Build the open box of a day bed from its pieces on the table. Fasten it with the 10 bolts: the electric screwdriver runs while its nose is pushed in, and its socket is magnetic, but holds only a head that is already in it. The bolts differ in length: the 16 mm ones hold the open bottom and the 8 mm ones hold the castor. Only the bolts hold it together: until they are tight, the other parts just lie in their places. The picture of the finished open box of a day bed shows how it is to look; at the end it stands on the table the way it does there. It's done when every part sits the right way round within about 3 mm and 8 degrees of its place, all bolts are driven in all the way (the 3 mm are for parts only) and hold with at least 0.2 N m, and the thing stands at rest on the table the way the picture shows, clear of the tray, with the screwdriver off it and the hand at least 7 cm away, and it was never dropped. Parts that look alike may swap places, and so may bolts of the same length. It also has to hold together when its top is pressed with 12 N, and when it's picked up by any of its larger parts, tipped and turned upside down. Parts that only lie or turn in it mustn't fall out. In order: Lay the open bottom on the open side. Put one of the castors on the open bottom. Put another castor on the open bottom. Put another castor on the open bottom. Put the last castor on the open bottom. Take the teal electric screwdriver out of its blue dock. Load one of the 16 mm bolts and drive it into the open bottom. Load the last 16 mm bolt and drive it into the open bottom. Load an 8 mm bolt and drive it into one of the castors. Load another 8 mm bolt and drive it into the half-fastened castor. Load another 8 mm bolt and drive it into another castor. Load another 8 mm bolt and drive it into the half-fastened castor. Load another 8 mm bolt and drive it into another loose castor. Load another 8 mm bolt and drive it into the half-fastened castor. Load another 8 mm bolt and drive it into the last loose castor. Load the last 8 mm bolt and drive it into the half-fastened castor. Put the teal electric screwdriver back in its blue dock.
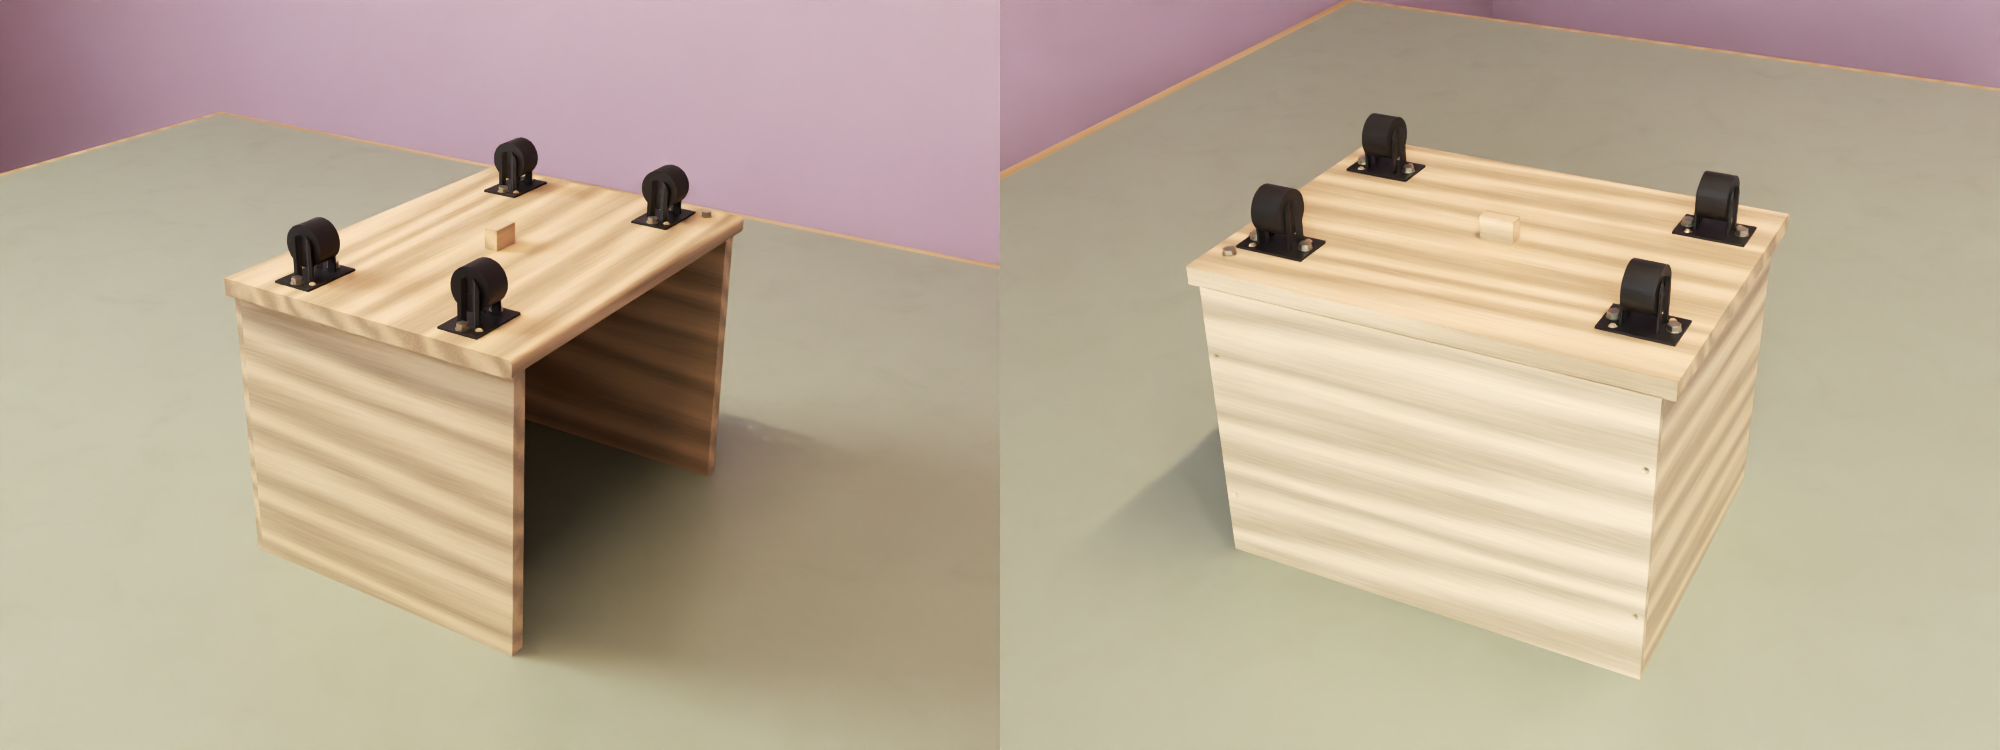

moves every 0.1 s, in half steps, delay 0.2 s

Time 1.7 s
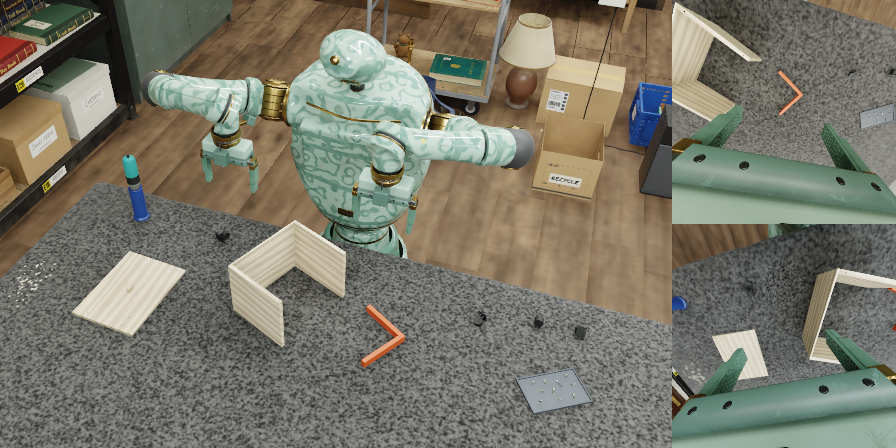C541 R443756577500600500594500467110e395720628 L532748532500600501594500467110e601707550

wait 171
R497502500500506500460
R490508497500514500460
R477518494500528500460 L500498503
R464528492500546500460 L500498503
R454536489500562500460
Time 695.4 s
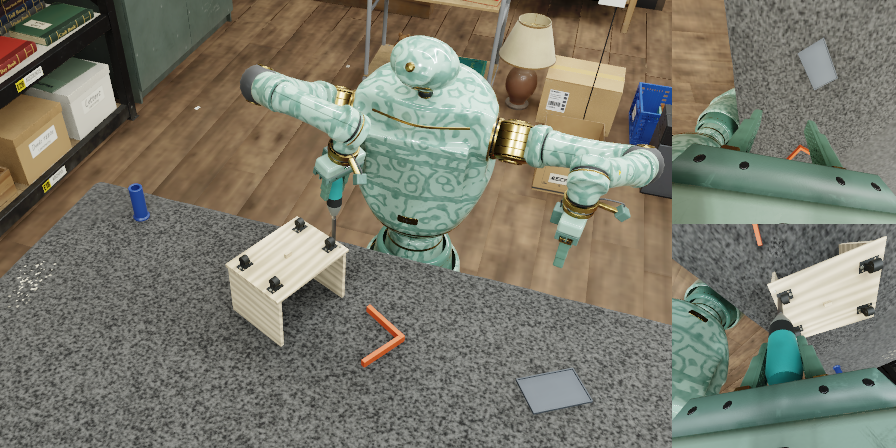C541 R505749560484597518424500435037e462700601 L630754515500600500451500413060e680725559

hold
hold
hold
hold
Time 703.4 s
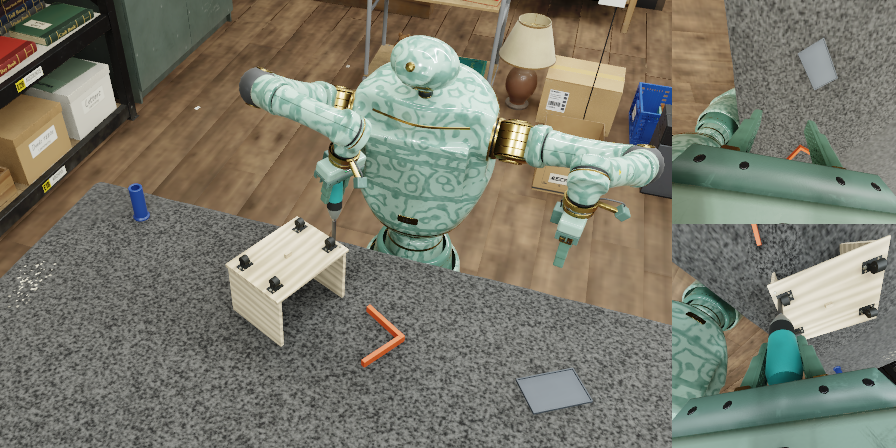C541 R505751561484597518424499435037e461702600 L630754515500600500451500413060e680725559

hold
hold
hold
hold
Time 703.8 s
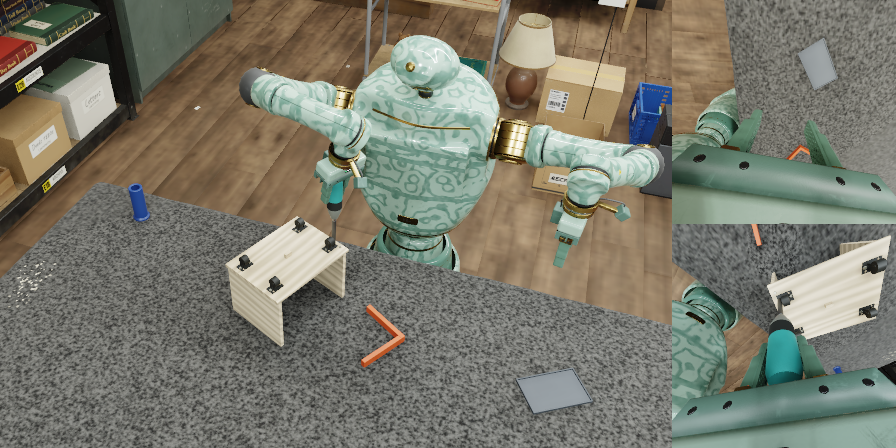C541 R505751561484597518424499435037e461702600 L630754515500600500451500413060e680725559

hold
hold
R500512503
hold
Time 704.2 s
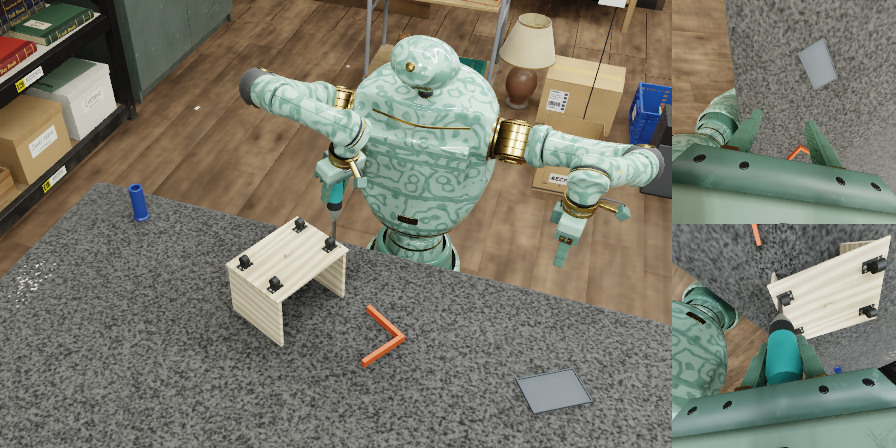C541 R505751561484597518424499435037e461702600 L630754515500600500451500413060e680725559

hold
hold
hold
hold
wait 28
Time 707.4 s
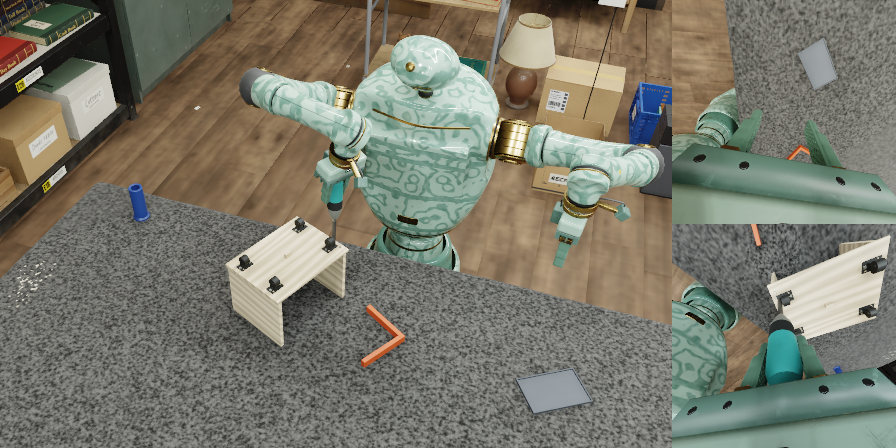C541 R505751561483597517424499435037e461702600 L630754515500600500451500413060e680725559

hold
hold
hold
hold
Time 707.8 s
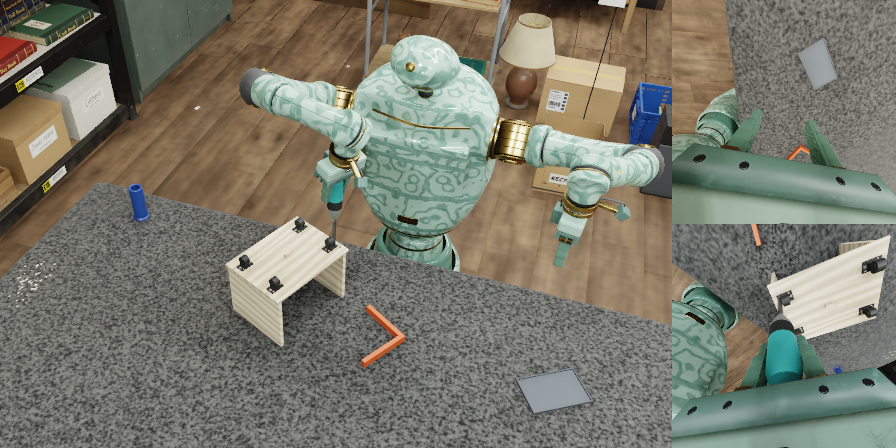C541 R505751561483597517424499435037e461702600 L630754515500600500451500413060e680725559

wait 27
R499510502
R500482503
R503436507
R503424510500502500500
R499446509497504500500
R481476509496512502500
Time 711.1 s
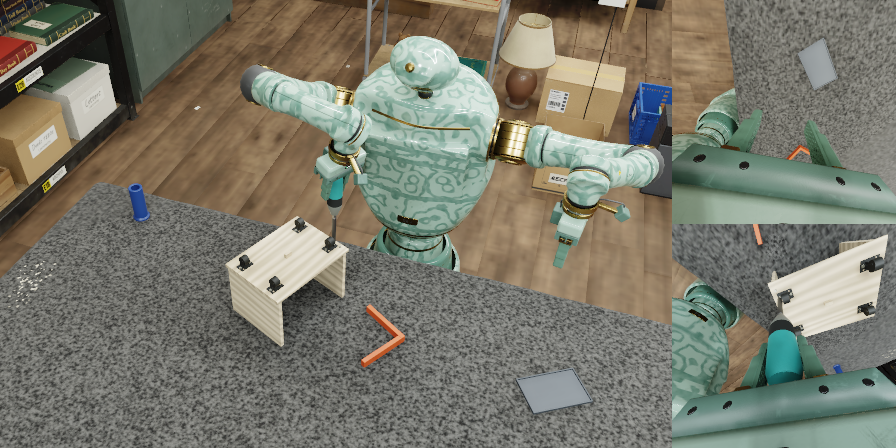C541 R505744561484597519424500435037e463696603 L630754514500600500451500413060e680725559

R460486511494526505500
R440490521490544507500
R425496530484560508500
R413502531483568510500
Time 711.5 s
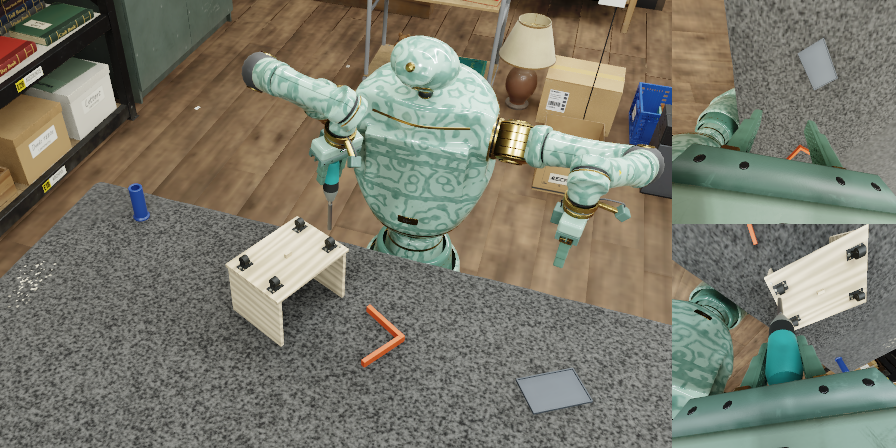C541 R499739563484597517416496446037e459695609 L630754514500600500451500413060e680725559

R407506529483572510500
R406508531483572507500
R408508532483574507500
R407508534483576507500
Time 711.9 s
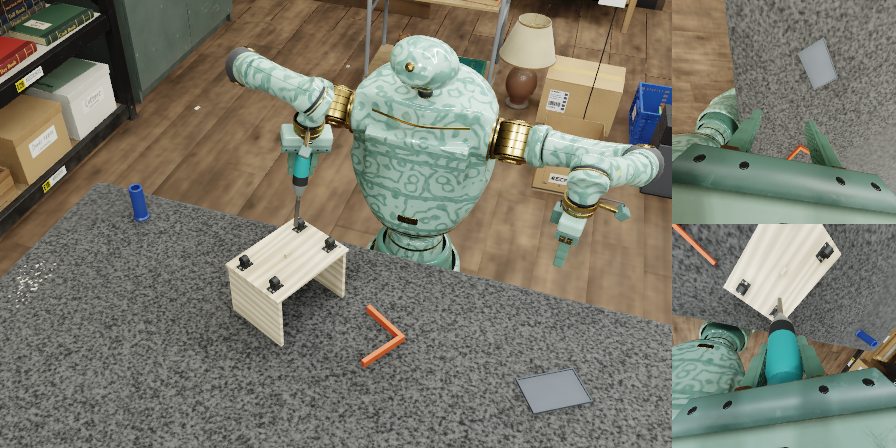C541 R481740569485598512401486494037e447700623 L630754515500600500451500413060e680725559

R406508531483574507500
R406508531484574506500
R408508532484574506500
R408506535482574504500
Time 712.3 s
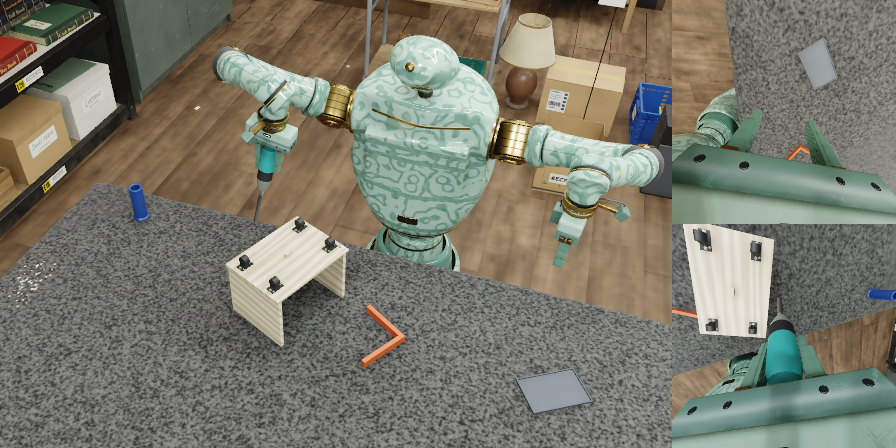C541 R461742576487599507413485548037e438708637 L630754515500600500451500413060e680725559

R410506536483576503500
R410508536483576500500
R406508538483576500500
R406508541484574498500
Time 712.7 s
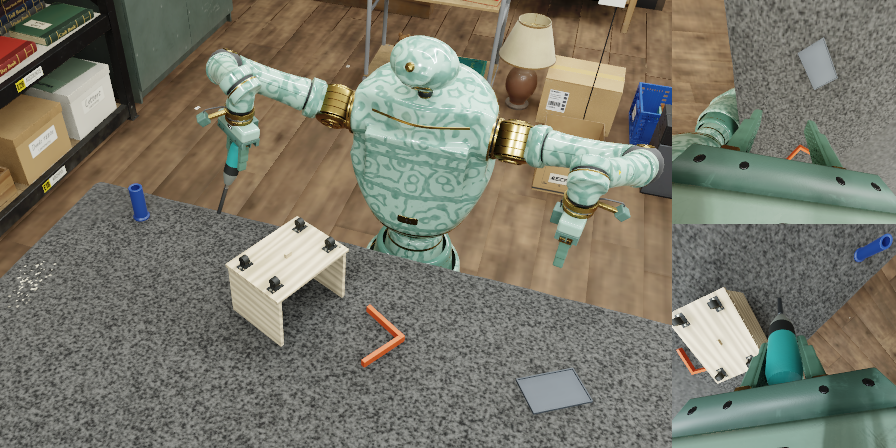C541 R442744583488599502451492587037e433717650 L630754515500600500451500413060e680725559

R408508542484574498500
R411508545485576497500
R413508546485576497500
R415508547485576497500e496546526
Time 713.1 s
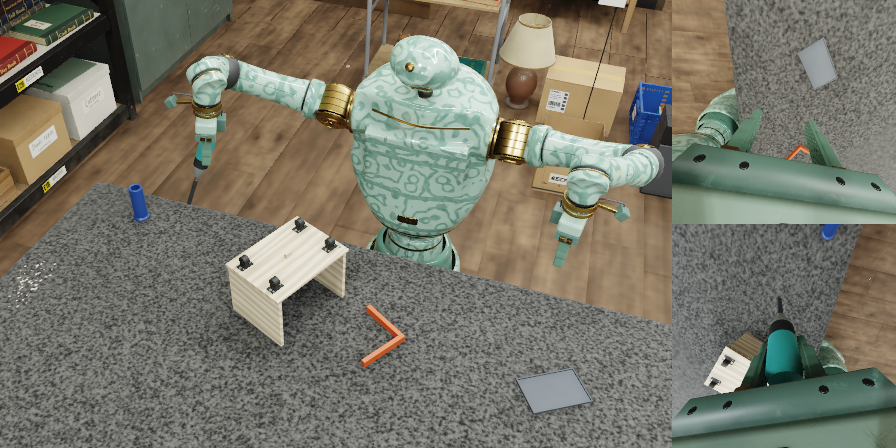C541 R425746590489599496497503600037e432724657 L630754515500600500451500413060e680725559

R417508551486574495500
R417508554486574492500
R419504555486574492500
R419506558486576492500
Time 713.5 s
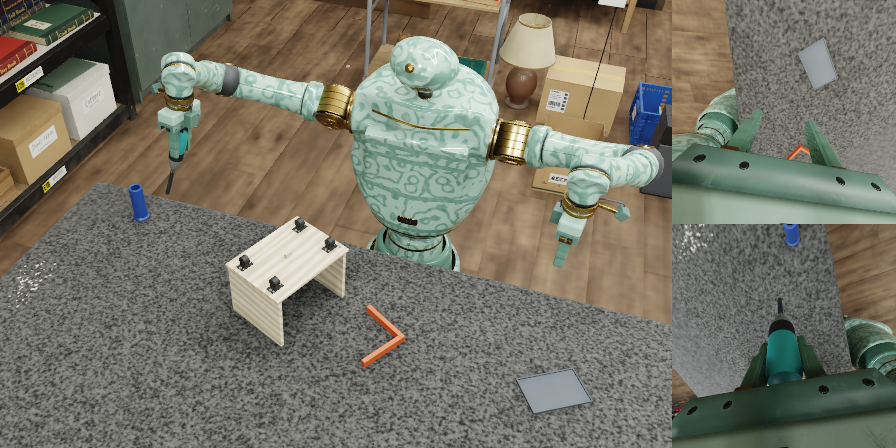C541 R405749601491599491555513583037e431735665 L630754515500600500451500413060e680725559

R418508556487574491500
R416510558485576489500
R416508558487574488500
R416508558487574488500
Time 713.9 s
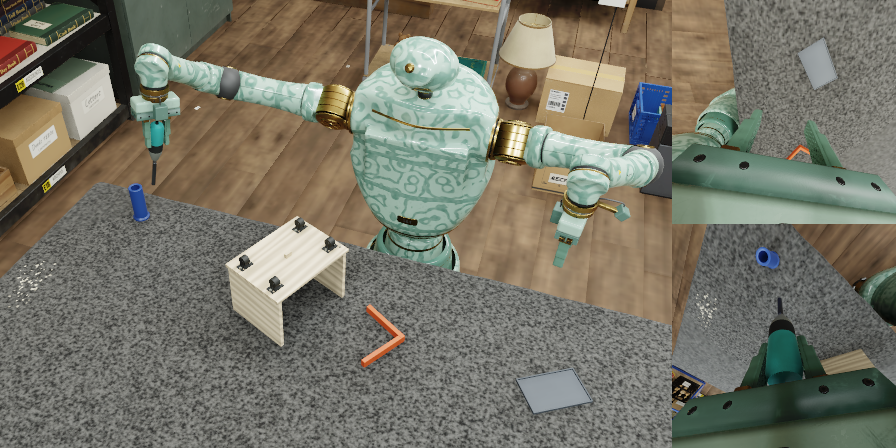C541 R387751613492599485590513540037e431738667 L630754515500600500451500413060e680725559

R420508553488572489500
R429514547490564490500
R444524541491550491500
R462528529493534493500
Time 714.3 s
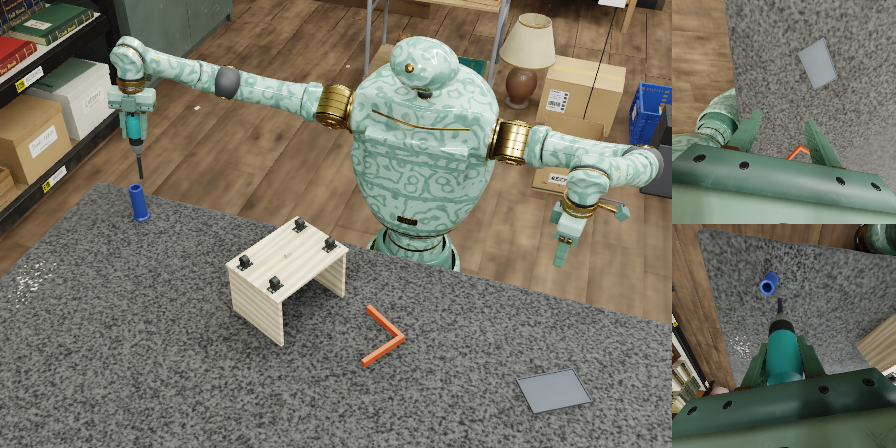C541 R370754625493598480599505488037e431735665 L630754515500600500451500413060e680725559

R478530516497518498500
R491524506500508500500
R496516502
R500508500
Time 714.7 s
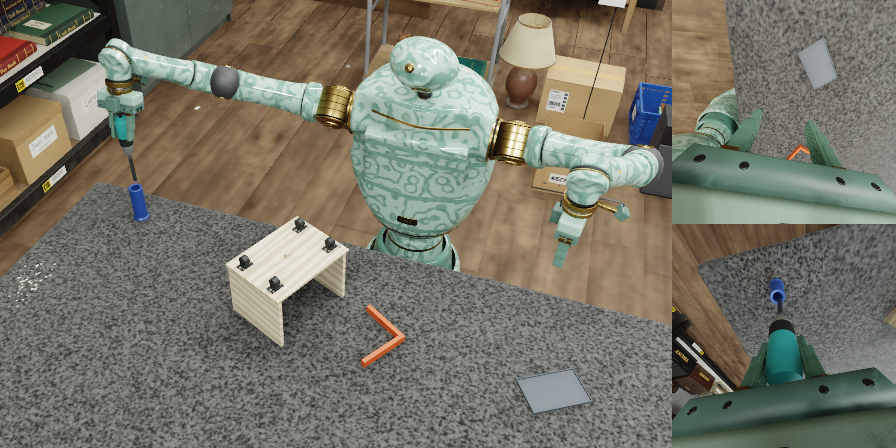C541 R363761630493597478595500467037e431736664 L630754515500600500451500413060e680725559

R502502501
hold
hold
hold
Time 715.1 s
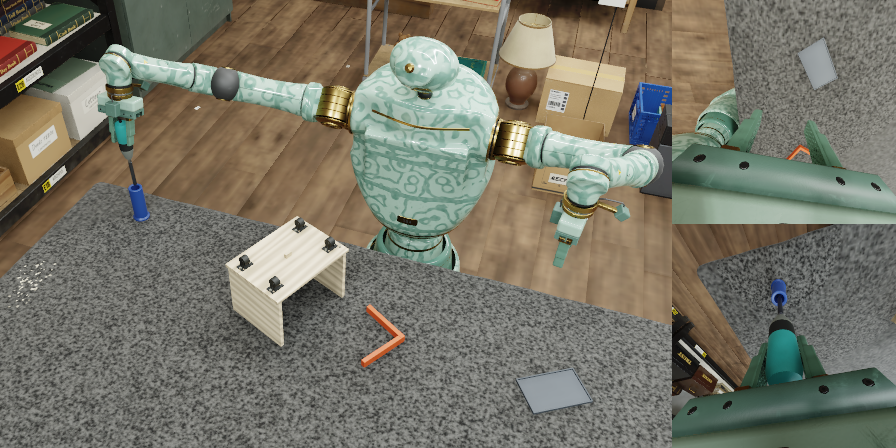C541 R363763630493597478594499467037e431737664 L630754515500600500451500413060e680725559

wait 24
R502498501
R500502500
R500512500
R500524500
R500540500
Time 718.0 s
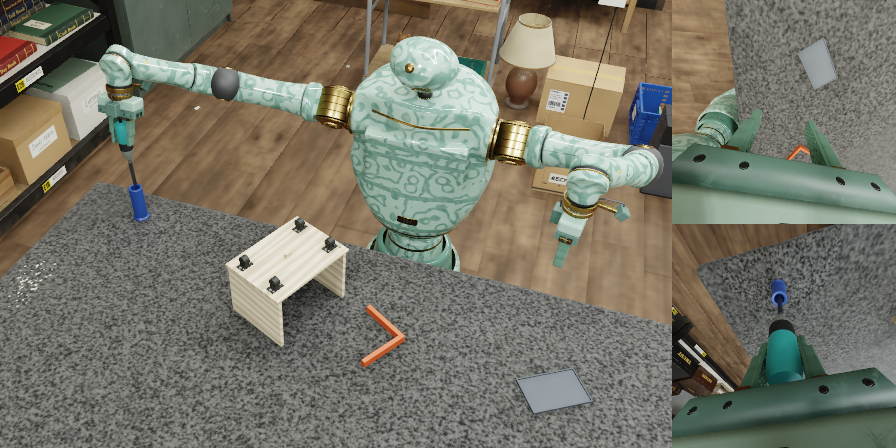C541 R363764630493597478594499467037e431737665 L630754515500600500451500413060e680725559

R500554503
R500560503
R502562501
R502558501
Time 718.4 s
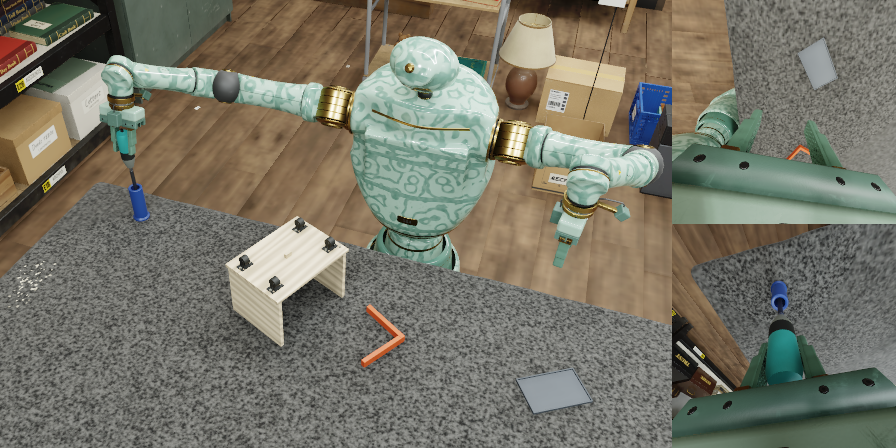C541 R363774630493597478594500467037e431742668 L630754515500600500451500413060e680725559

R502550501
R502538501
R502528501
R502520501
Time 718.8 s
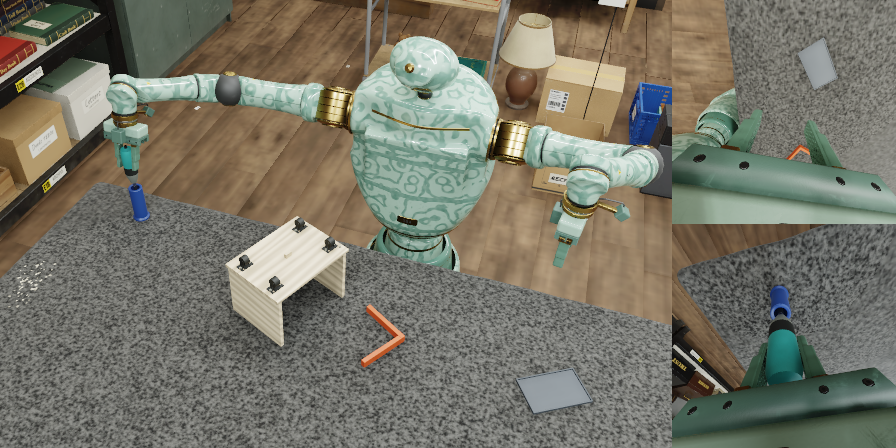C541 R363786630493597478594499467037e432745671 L630754515500600500451500413060e680725559

R502514501
R502510501
R502504501
R500502503
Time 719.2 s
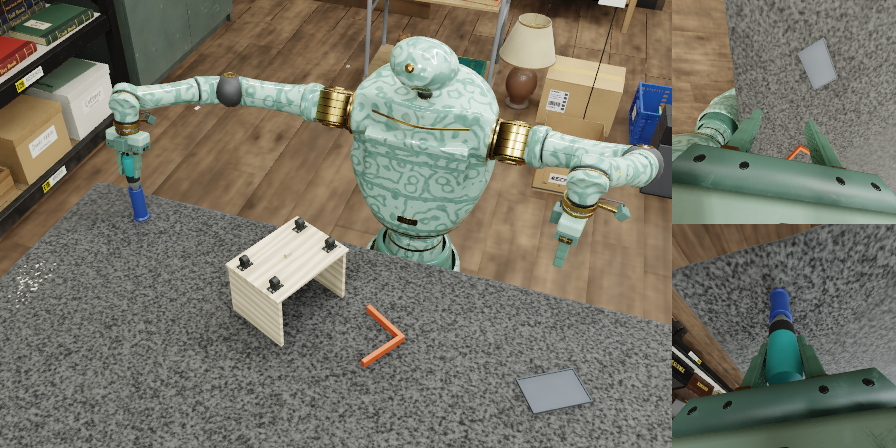C541 R363791630493597478594500467037e433746672 L630754515500600500451500413060e680725559

R500500503500500500500
hold
hold
hold
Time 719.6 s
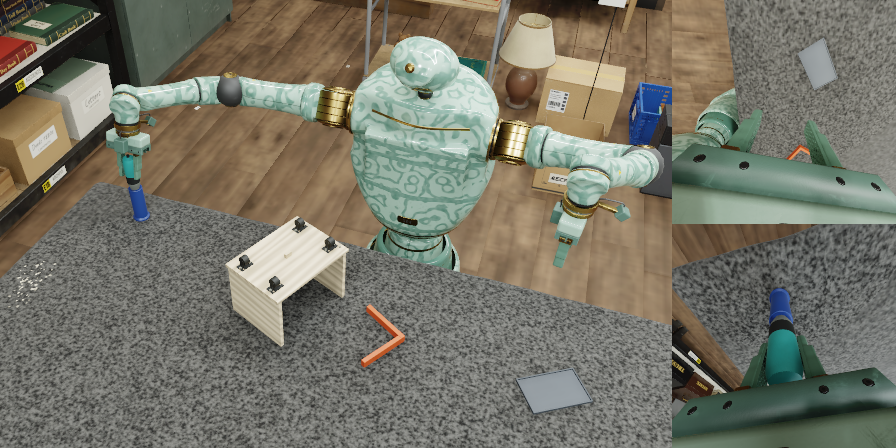C541 R363792630492597477594500467037e433746672 L630754515500600500451500413060e680725559

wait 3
R502502501500500500525
hold
hold
R500498500
R500494500
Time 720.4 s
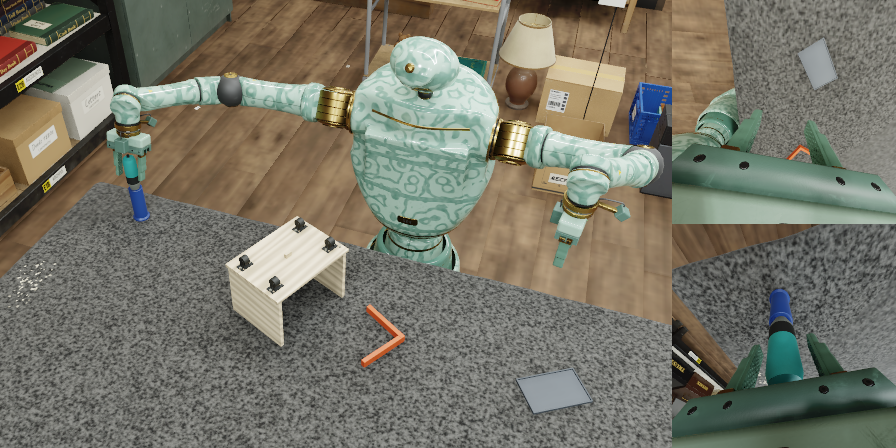C541 R363792630492597477594500467062e433746673 L630754515500600500451500413060e680725559

R500484500
R500472500
R500456500
R502442501
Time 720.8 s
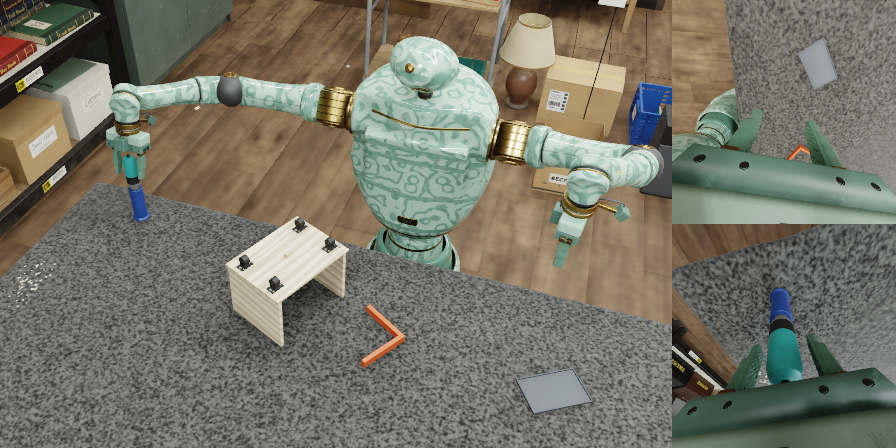C541 R363789630492597477594500467062e433745672 L630754515500600500451500413060e680725559

R500432500
R500430500
R500434500
R500444500
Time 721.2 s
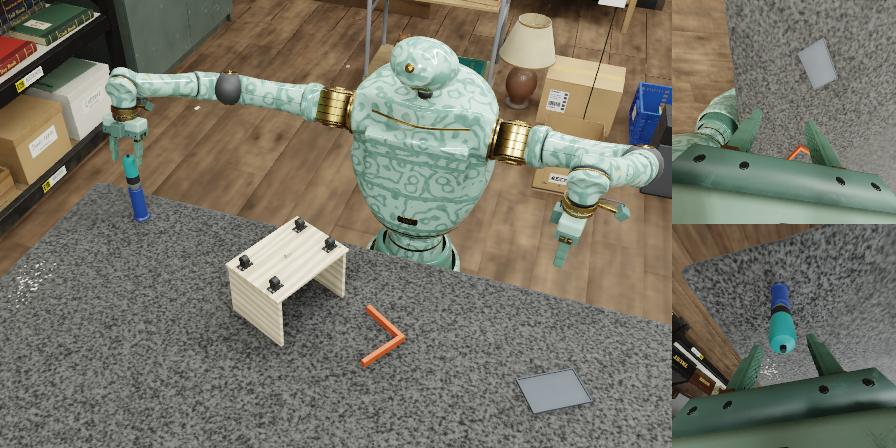C541 R363776630492597477594500467062e432742669 L630754515500600500451500413060e680725559

R500460500
R502476501
hold
hold
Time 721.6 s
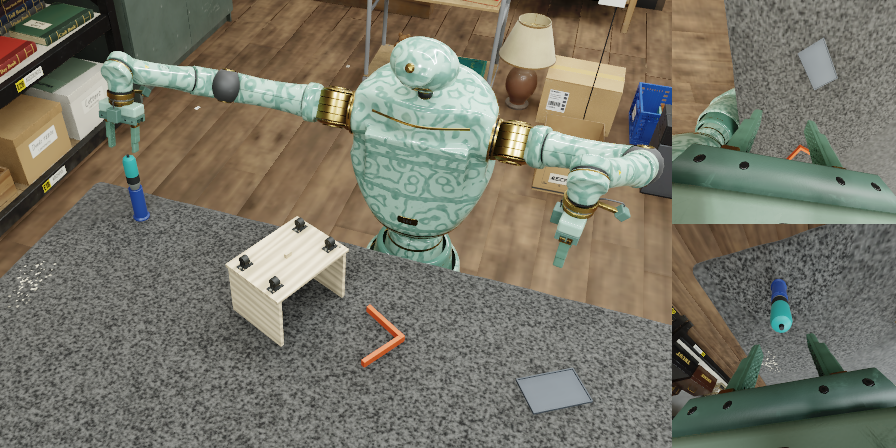C541 R363767630492597477594500467062e431739666 L630754515500600500451500413060e680725559

hold
hold
hold
hold
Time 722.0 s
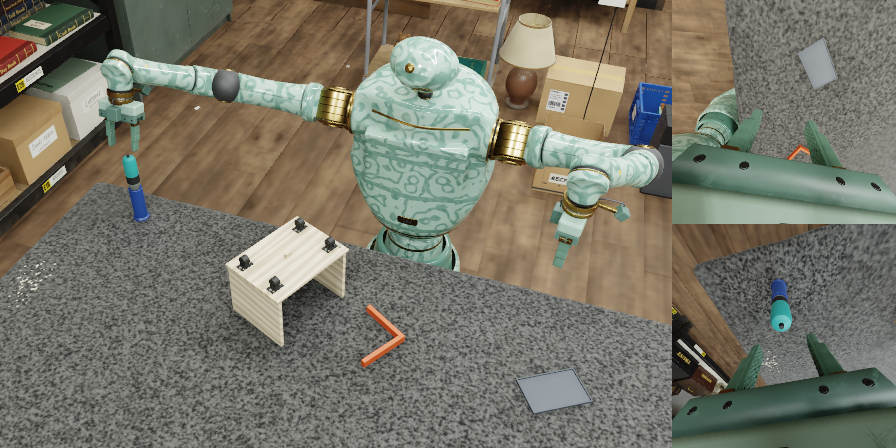C541 R363767630492597477594500467062e431739666 L630754515500600500451500413060e680725559

hold
hold
hold
hold
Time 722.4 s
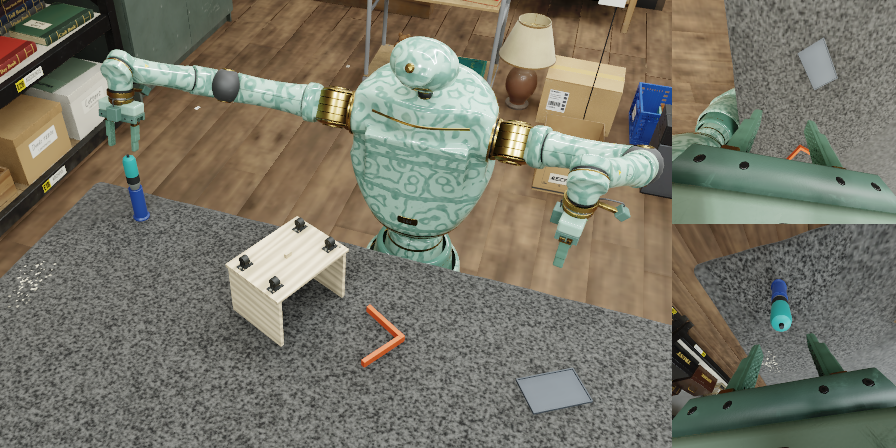C541 R363767630492597477594500467062e431739666 L630754515500600500451500413060e680725559

done
